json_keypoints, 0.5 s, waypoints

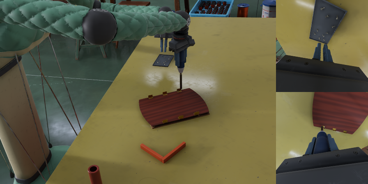R 801 165 949, -1 3 -100, -54 -84 -2, 36. L 640 497 846, -2 -31 -95, 100 4 -4, 9. Camera 1040 -1172 1655, -28 80 -54, 96 28 -9
{"right": {"points": [802.8, 161.2, 1068.9, 816.4, 188.1, 949.5, 786.3, 141.0, 948.5]}, "left": {"points": [642.5, 534.7, 959.8, 654.6, 497.7, 845.3, 625.3, 496.5, 846.4]}}

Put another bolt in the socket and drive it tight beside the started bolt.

{"right": {"points": [802.7, 161.1, 1070.0, 806.7, 172.9, 950.3, 795.9, 156.0, 949.9]}, "left": {"points": [625.9, 552.9, 947.2, 635.3, 536.5, 827.8, 613.5, 556.6, 827.0]}}
